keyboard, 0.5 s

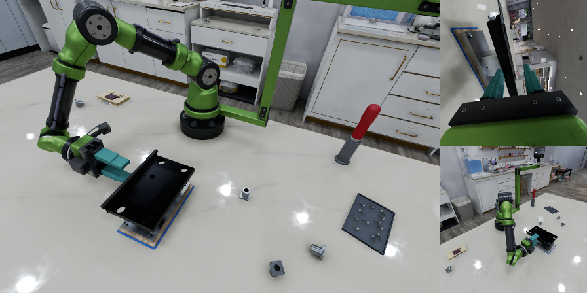R -205 398 343, 92 6 -38, 6 -100 -3, 42. Camera 500, 4 67 74, 100 -6 0

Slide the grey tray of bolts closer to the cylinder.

> d20 r66 w4 k1 q8 j1
